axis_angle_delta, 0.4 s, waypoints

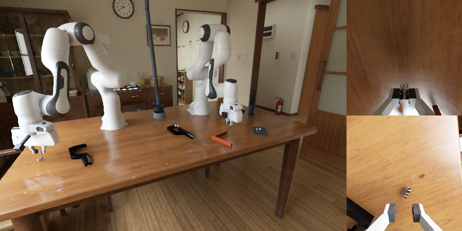R 377 -737 811, 0 0 -100, -41 -91 0, 26. L 447 343 795, 0 4 -100, 100 -9 0, 13. Camera 1354 -440 1218, -88 37 -30, 39 92 -3

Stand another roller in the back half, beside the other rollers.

right position: 0.0 0.0 0.0; rotation: -0.56 -0.81 -0.16 0.1
left position: -3.1 -14.5 -0.4; rotation: -0.81 0.19 -0.55 29.5; gripper: 0.0
